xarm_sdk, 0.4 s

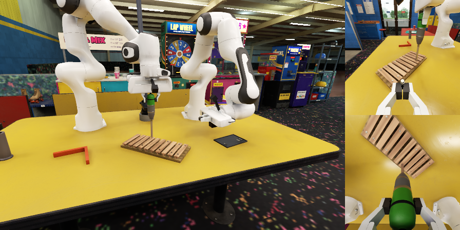R 372 -33 226, -2 0 -100, 1 -100 0, 36. L 454 199 134, -1 -99 -11, -100 1 0, 2. Camera 1155 -174 401, -91 29 -30, 30 95 1
right.set_servo_cartesian([371.6, -32.6, 226.0, -180.0, 1.1, 0.4])
right.set_gripper_position(383)
left.set_servo_cartesian([453.6, 199.0, 134.0, 178.6, -83.7, -89.0])
left.set_gripper_position(18)

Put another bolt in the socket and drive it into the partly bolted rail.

right.set_servo_cartesian([371.6, -32.6, 224.9, -180.0, 1.1, 0.4])
right.set_gripper_position(1)
left.set_servo_cartesian([453.6, 199.1, 134.0, 178.6, -83.7, -88.9])
left.set_gripper_position(0)
